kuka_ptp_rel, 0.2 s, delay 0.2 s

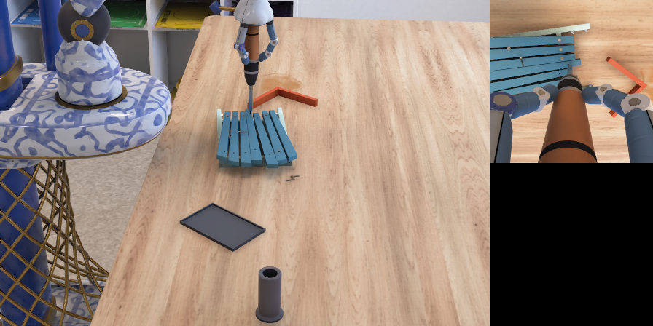R joints -10 20 21 115 -6 48 -26, 405 193 187, -4 2 -100, 50 87 0, 29, tips 0 -25 145, 18 11 144, -18 13 145. Torso joints 529. Base. Camera 531 -1639 903, -7 87 -48, 100 8 0

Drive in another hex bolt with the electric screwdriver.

GRIP(14.0)
